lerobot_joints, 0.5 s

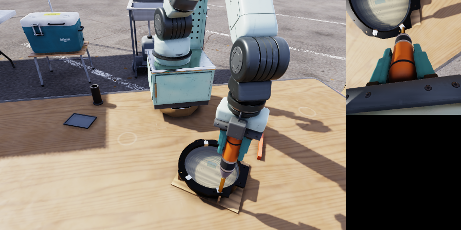R joints -13 38 -11 95 10 48 35, 513 17 229, 0 0 -100, 60 80 0, 37. Camera 814 -186 591, -77 16 -62, 18 98 2
{"j1.pos": -13.3, "j2.pos": 38.3, "j3.pos": -11.5, "j4.pos": 95.2, "j5.pos": 9.5, "j6.pos": 47.6, "j7.pos": 34.9, "grip.pos": 39}

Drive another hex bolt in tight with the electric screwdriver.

{"j1.pos": -13.3, "j2.pos": 38.7, "j3.pos": -11.4, "j4.pos": 95.6, "j5.pos": 9.6, "j6.pos": 46.7, "j7.pos": 34.9, "grip.pos": 28}
